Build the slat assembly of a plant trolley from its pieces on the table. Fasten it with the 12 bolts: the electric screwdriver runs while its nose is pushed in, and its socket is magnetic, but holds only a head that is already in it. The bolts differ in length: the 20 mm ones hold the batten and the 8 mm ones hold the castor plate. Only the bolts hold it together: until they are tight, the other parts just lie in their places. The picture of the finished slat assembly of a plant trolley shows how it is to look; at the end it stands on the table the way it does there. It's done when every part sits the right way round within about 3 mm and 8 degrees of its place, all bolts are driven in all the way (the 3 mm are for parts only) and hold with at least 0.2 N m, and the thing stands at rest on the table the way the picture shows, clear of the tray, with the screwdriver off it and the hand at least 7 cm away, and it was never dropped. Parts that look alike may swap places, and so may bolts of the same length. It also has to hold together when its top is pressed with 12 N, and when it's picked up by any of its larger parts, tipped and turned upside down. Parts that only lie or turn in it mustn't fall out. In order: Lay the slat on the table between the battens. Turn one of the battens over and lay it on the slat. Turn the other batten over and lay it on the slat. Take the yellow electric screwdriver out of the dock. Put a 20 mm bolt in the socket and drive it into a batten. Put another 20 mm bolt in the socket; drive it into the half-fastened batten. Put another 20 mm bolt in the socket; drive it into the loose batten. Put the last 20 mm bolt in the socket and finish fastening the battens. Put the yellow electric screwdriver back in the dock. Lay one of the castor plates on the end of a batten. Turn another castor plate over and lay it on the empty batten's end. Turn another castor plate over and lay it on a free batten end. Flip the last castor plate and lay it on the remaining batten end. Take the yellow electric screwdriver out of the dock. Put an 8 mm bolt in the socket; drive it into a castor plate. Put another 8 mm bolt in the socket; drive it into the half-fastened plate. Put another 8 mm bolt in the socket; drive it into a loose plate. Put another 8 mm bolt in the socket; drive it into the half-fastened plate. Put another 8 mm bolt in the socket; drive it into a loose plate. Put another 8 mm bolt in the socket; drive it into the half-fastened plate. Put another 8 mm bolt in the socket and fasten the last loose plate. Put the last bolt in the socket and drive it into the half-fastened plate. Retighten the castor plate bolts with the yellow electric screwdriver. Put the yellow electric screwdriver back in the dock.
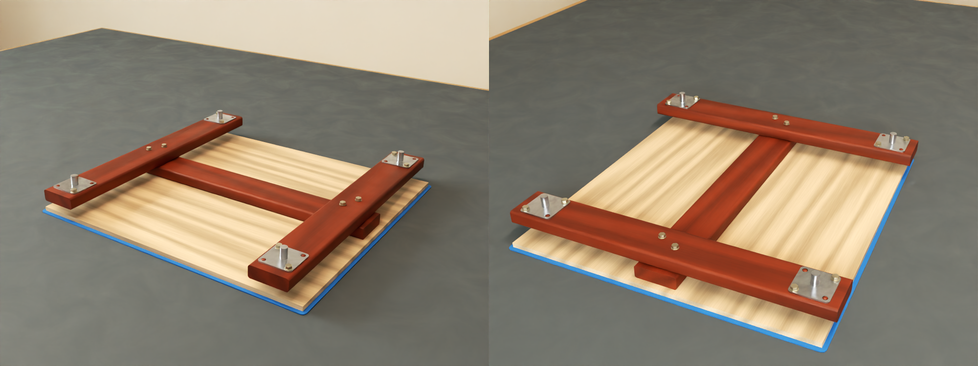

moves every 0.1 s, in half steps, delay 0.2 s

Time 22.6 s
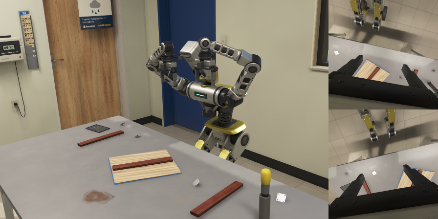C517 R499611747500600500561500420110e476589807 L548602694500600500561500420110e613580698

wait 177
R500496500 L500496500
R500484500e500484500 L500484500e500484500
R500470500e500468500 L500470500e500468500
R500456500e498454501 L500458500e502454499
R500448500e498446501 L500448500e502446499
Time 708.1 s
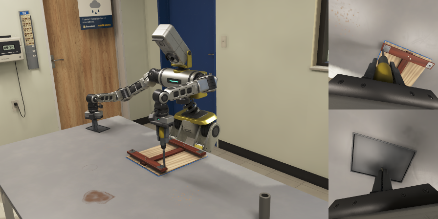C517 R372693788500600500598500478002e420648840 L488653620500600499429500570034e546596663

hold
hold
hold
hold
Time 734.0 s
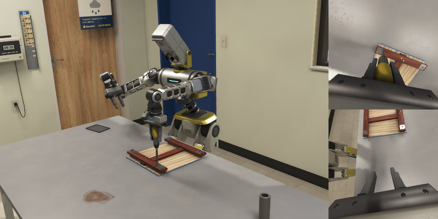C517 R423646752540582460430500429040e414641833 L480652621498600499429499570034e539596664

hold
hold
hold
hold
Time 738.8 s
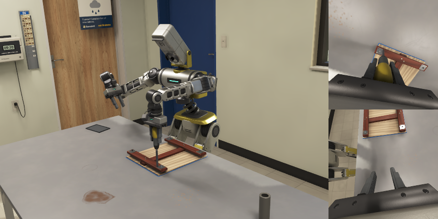C517 R423646752540582460430500429040e414641833 L480653621498600500429499570034e539597664

hold
hold
hold
hold
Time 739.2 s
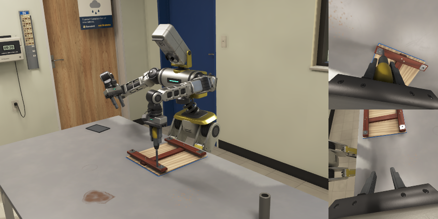C517 R423646752540582460430500429040e414641833 L480653621498600499429499570034e539597664

hold
hold
hold
hold
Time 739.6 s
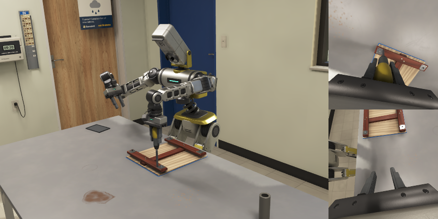C517 R423646752540582460430500429040e414641833 L480653621498600499429499570034e539597664

hold
hold
hold
hold
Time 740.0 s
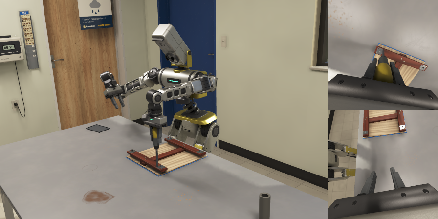C517 R423646753540582460430500429040e414641833 L480653621498600499429499570034e539597664

hold
hold
hold
hold
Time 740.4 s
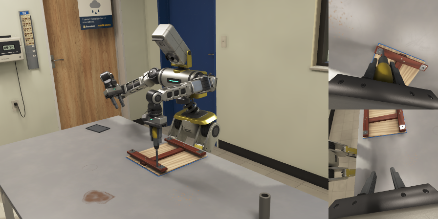C517 R423646752540582460430500429040e414641833 L480653621498600499429499570034e539597664

hold
hold
hold
hold
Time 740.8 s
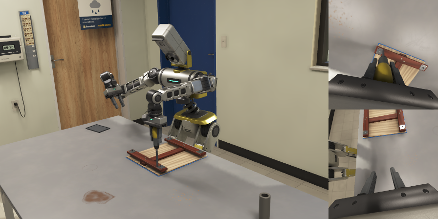C517 R423646752540582460430500429040e414641833 L480653621498600499429499570034e539597664

hold
hold
hold
hold
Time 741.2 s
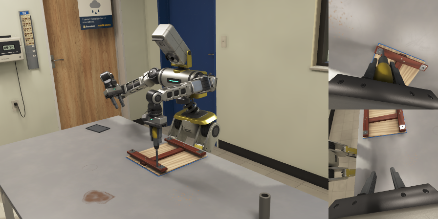C517 R423646753540582460430500429040e414641833 L480653621498600499429499570034e539597664

hold
hold
hold
hold
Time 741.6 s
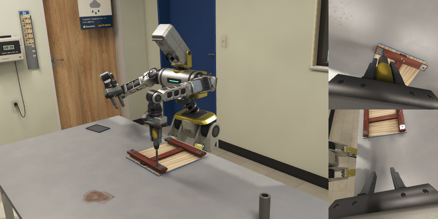C517 R423646752540582460430500429040e414641833 L480653621498600499429499570034e539597664

hold
hold
hold
hold
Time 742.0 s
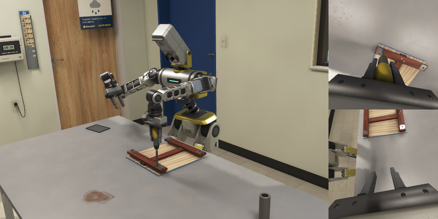C517 R423646752540582460430500429040e414641833 L480653621498600499429499570034e539597664

hold
hold
hold
hold
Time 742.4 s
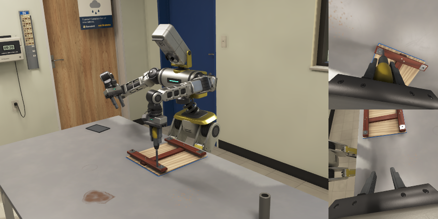C517 R423646752540582460430500429040e414641833 L480653621498600499429499570034e539597664

hold
hold
hold
hold
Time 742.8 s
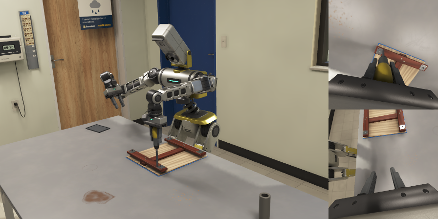C517 R423646752540582460430500429040e414641833 L480653621498600499429499570034e539597664

hold
hold
hold
hold
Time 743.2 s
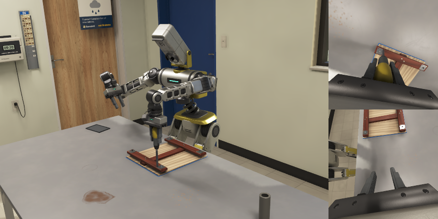C517 R423646752540582460430500429040e414641833 L480653621498600499429499570034e539597664

hold
hold
hold
hold
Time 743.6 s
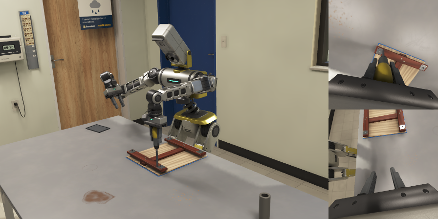C517 R423646752540582460430500429040e414641833 L480653621498600499429499570034e539597664

hold
hold
hold
hold
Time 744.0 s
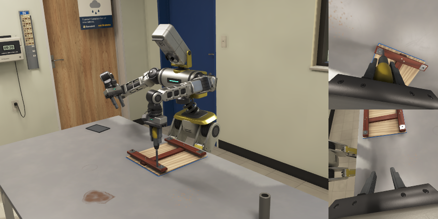C517 R423646752540582460430500429040e414641833 L480653621498600499429499570034e539597664

hold
hold
hold
hold
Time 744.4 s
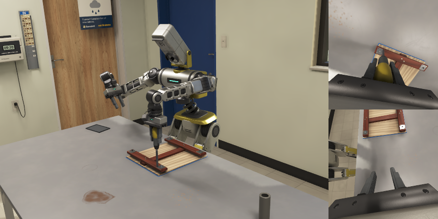C517 R423646752540582460430500429040e414641833 L480653621498600499429499570034e539597664

hold
hold
hold
hold
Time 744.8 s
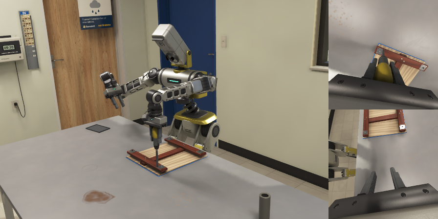C517 R423646752540582460430500429040e414641833 L480653621498600499429499570034e539597664

hold
hold
hold
hold
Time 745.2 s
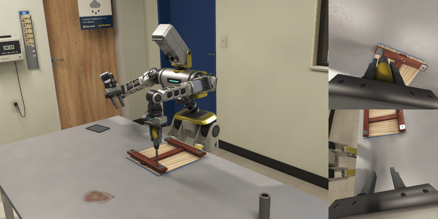C517 R423646752540582460430500429040e414641833 L480653621498600499429499570034e539597664

hold
hold
L500510497
L500504497
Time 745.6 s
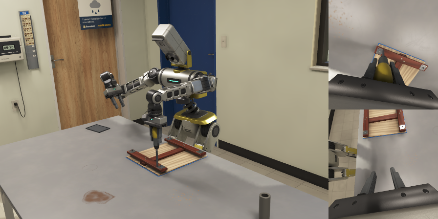C517 R423646752540582460430500429040e414641833 L480653621498600499429499570034e539597664

L500498500
L500492500
L499490498
L502486499
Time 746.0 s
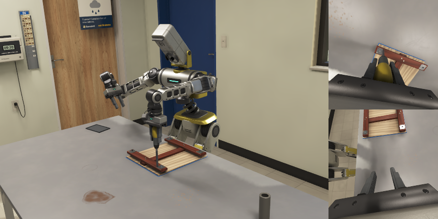C517 R423646752540582460430500429040e414641833 L480652621499600499429499570034e539597664

L500480500
L500474500
L500468500
L500466500
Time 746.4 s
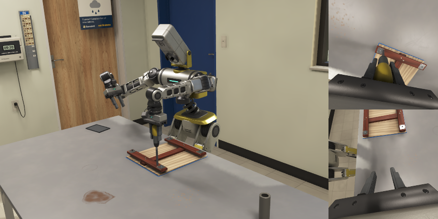C517 R423646752540582460430500429040e414641833 L480650621499600499429500570034e538596664

L500472500
L500484500
hold
hold
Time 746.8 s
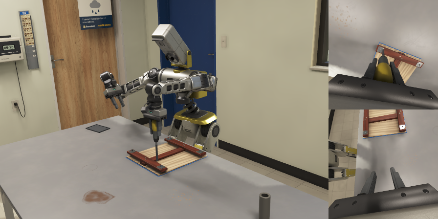C517 R423646752540582460430500429040e414641833 L480644621499600499429499570034e538593665

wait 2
B500500501
R502500496500498500500 L506500498500498500500 B498500510
R505500484500494500500 L527500493500494500500e523490498 B494500524
R512500469500490500500e490504463 L552498487500492500500 B491500535
R513498471500492500500 L553496488500492500500 B491500532
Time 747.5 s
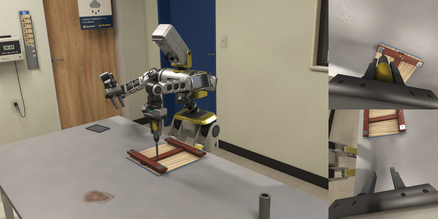C517 R423646751541582460431500428040e413641832 L482644620499600499428500569034e539593665

R505498489500498500500 L518496497 B495500518
R490502517500504500500 L470498507500504500500
R482502530499508498500 L444498511500510500500
R487500527499508498500 L454500509499508498500
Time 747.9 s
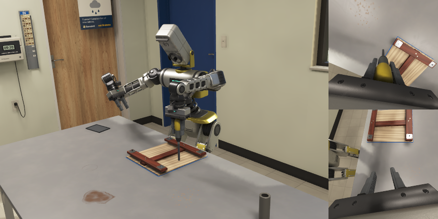C517 R431646740546582466441500419040e411641818 L507644618499600499419499559034e559591669

R496498515 L478498504
hold
hold
hold
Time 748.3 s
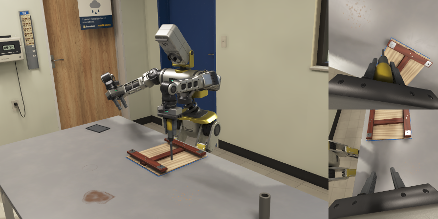C517 R428646745545582464437500422040e411640825 L497644620499600499422500563034e550592670

L498498501
hold
L500498500
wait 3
L505498506500498500500
L513498518500494500500
L526498536500486500500
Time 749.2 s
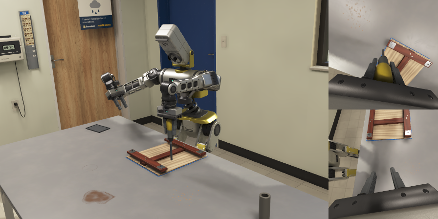C517 R428646745545582464437500422040e411640825 L497644619499600499422500563034e550592670

L543498555500478500500
L555498572500472500500
L562496581502470499500
L562496586502468499500
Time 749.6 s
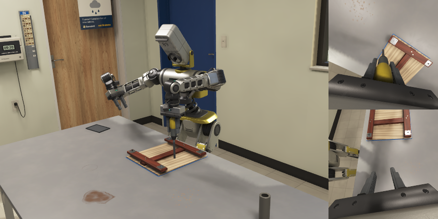C517 R428646745545582464437500422040e411640825 L502644626499600498416500555034e562590669

L562496586503468500500
L563498583503468500500e584502523
L563500583502468499500
L562500581502468499500
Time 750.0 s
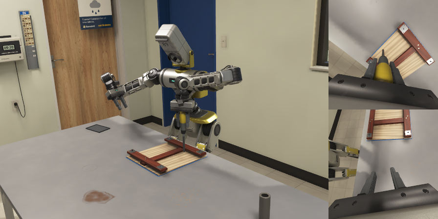C517 R428646745545582464437500422040e411640825 L515643644499600498406500535034e583589672

L561502577502470499500
L550510558502478499500
L525520531502488499500
L508520511502494499500
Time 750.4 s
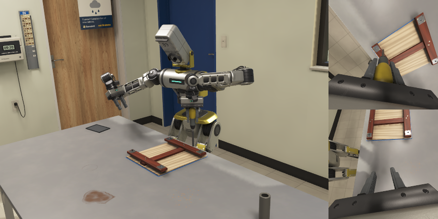C517 R428646745545582464437500422040e411640825 L528644661499600499401500513034e599592677

L502510503
hold
hold
hold
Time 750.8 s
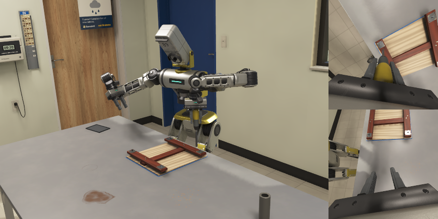C517 R428646745545582464437500422040e411640825 L532648665500600499400500507034e603595678

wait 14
L499500498
L499502491
L498506484
L498510480
L498512480
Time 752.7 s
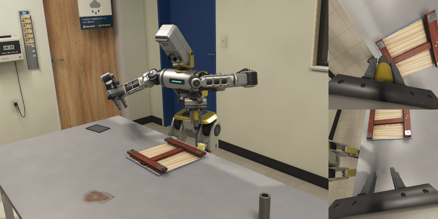C517 R428646745545582464437500422040e411640825 L532648665500600499400500507034e603595678

L499512488
L499510496
L500506500
L500504500
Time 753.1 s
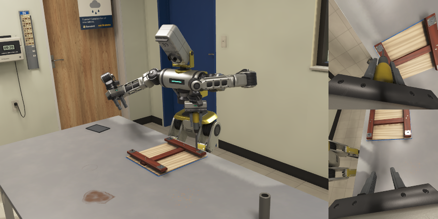C517 R428646745545582464437500422040e411640825 L531650661500600499400500507034e602596677

L500504500
L500504500
L501506502
L501508502
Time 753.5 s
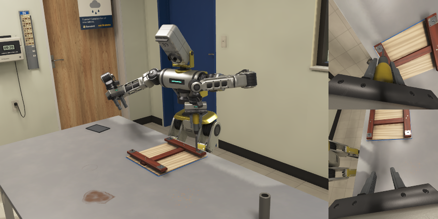C517 R428646745545582464437500422040e411640825 L531652661500600499400500507034e602596677

L500508500
L500508500
L500508500
L502510499e501496502
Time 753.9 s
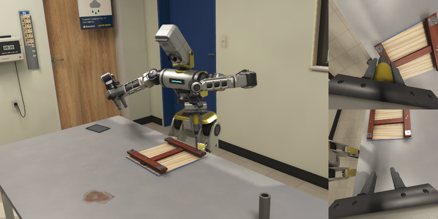C517 R428646745545582464437500422040e411640825 L531652661500600499400500507034e601596677

hold
hold
hold
hold
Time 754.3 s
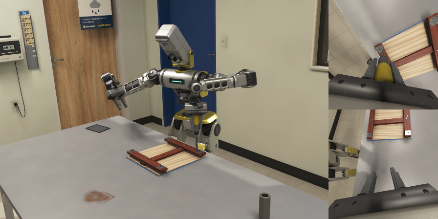C517 R428646745545582464437500422040e411640825 L531653661500600499400500506034e601595677

hold
hold
hold
hold
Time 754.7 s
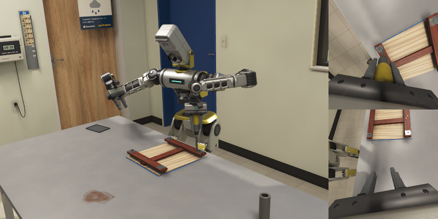C517 R428646745545582464437500422040e411640825 L531653661500600499400500506034e601595677

hold
hold
hold
hold
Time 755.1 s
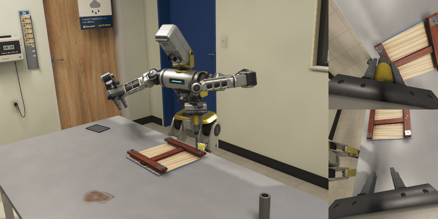C517 R428646745545582464437500422040e411640825 L531653661500600499400500507034e601595677

L500502500
L500496500
L500492500
L500490500
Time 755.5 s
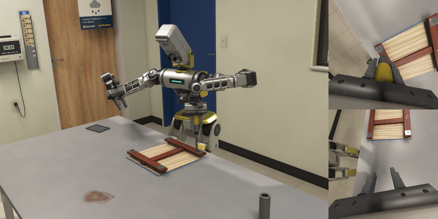C517 R428646745545582464437500422040e411640825 L531653661500600499400500506034e601595677

L498480501
L498470501
L506466501500510500500
L520466500500536500500
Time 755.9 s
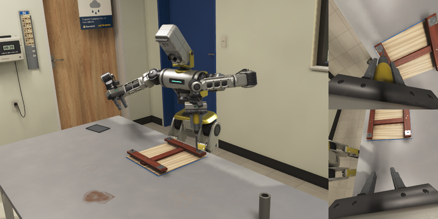C517 R428646745545582464437500422040e411640825 L531651661500600499400500507034e602595678

L534472500500562500500
L546490501500580500500
L546506501498574501500
L528518502498546501500
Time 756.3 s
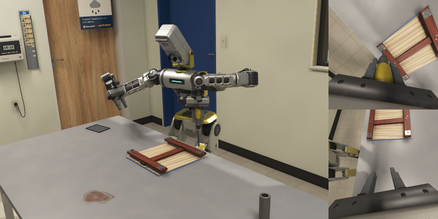C517 R428646745545582464437500422040e411640825 L534645661500600499403500524034e605596679

L511518502500520500500
hold
L501502502
hold
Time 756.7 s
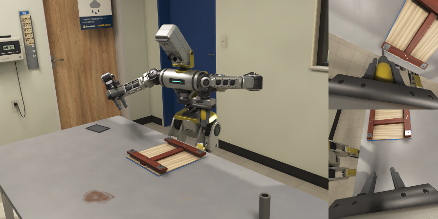C517 R428646745545582464437500422040e411640825 L541647661498600499422500563034e611602682

hold
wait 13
L499500498
L496506495
L491514491
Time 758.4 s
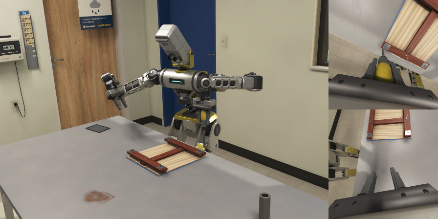C517 R428646745545582464437500422040e411640825 L542647661499600499422500563034e611602683

L493516493
L498512497
L500508500
L500508500
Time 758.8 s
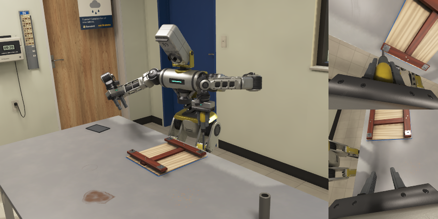C517 R428646745545582464437500422040e411640825 L540650660499600499423500563034e610601682

L500506500
L500504500
L500504500
L500506500e500494500
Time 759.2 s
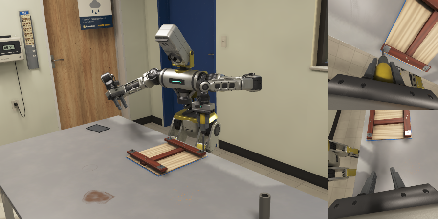C517 R428646745545582464437500422040e411640825 L540652660499600499422500563034e610602682

L500508500
L500508500
L500510500
hold
